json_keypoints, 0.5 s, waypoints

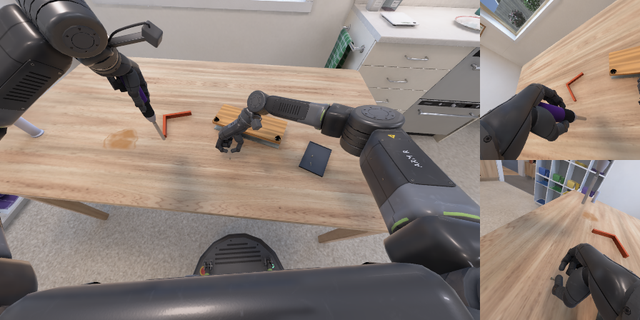R 477 15 33, -31 4 -95, 7 100 2, 2, tips 18 34 107, 19 59 108, 7 43 74, -10 40 66, -21 39 60. L 483 234 275, -10 5 -99, -97 -24 8, 23, tips 15 -27 124, 23 -65 125, 6 -66 125, -10 -43 56, -22 -42 51. Base. Head -3 53. Camera 107 -3 561, 53 -4 -84, -6 -100 1
{"right": {"points": [514.1, 9.3, 147.1, 475.9, 3.5, 33.0, 477.5, 25.6, 33.5], "thumb": [17.6, 34.1, 106.6], "index": [18.5, 59.2, 107.8], "middle": [6.6, 43.2, 73.7], "ring": [-9.7, 40.0, 66.1], "little": [-21.2, 39.1, 59.5]}, "left": {"points": [495.1, 228.1, 394.6, 462.3, 228.8, 277.1, 504.3, 239.0, 273.5], "thumb": [15.0, -27.1, 123.6], "index": [23.2, -65.4, 124.8], "middle": [6.3, -65.5, 124.8], "ring": [-10.5, -42.6, 56.4], "little": [-22.2, -42.1, 50.9]}, "base": [0.0, 0.0, 0.000], "head": [-0.059, 0.922]}

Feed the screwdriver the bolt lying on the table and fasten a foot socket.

{"right": {"points": [510.0, 6.4, 126.8, 472.4, 0.8, 12.4, 474.2, 22.8, 12.9], "thumb": [17.6, 33.8, 106.3], "index": [18.5, 59.0, 107.8], "middle": [6.6, 43.3, 73.1], "ring": [-9.7, 40.0, 66.2], "little": [-21.1, 39.2, 60.0]}, "left": {"points": [494.9, 227.9, 395.6, 469.3, 230.4, 277.5, 497.0, 237.1, 275.2], "thumb": [16.5, -47.5, 116.8], "index": [21.6, -54.7, 121.7], "middle": [6.6, -55.6, 120.8], "ring": [-10.3, -42.3, 56.2], "little": [-21.8, -42.1, 50.8]}, "base": [0.0, -0.1, 0.000]}
